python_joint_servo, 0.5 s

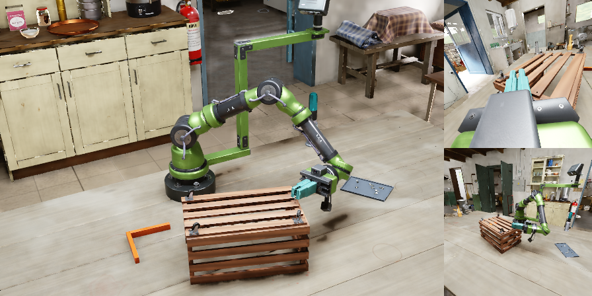R joints -55 56 -15 84 -114 127 92, 431 147 179, 37 -92 12, -93 -38 -1, 6. Camera 1514 -548 981, -81 36 -46, 42 90 -4
arm.servo_j([-0.954, 0.980, -0.258, 1.472, -1.990, 2.225, 1.614])
arm.gripper.move(0.006)

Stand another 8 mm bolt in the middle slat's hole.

arm.servo_j([-0.934, 0.993, -0.227, 1.467, -2.015, 2.247, 1.618])
arm.gripper.move(0.000)
